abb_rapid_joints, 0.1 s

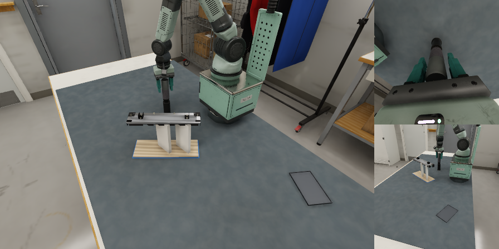R joints 8 27 -22 138 32 19 47, 281 -177 932, 0 0 -100, 97 -26 0, 54. Camera 703 676 1482, -42 -64 -65, -84 55 0
MoveAbsJ [8.0,26.8,-22.5,138.3,31.9,19.5,46.5], vmax, fine, tool0;
g_MoveTo 54.0;

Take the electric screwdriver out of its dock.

g_MoveTo 18.7;
